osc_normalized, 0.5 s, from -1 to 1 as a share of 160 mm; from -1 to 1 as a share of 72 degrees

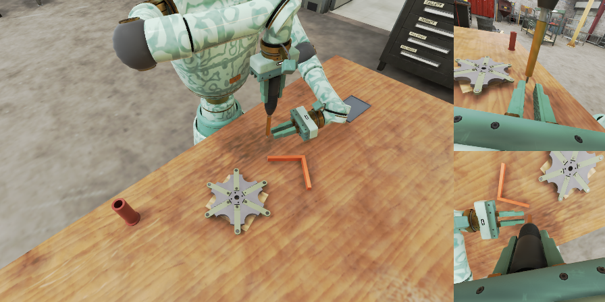R 465 -123 292, 3 -1 -100, -25 -97 0, 35. L 472 -93 121, -42 -89 -17, -90 43 0, 15. Base. Camera 806 -522 712, -51 34 -79, 63 77 -7

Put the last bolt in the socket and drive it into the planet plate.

[0.218, -0.502, -0.148, 0.000, 0.000, 0.000, 0.54, 0.077, 0.161, 0.011, 0.000, 0.000, 0.000, 0.74, 0.000, 0.000, 0.000]
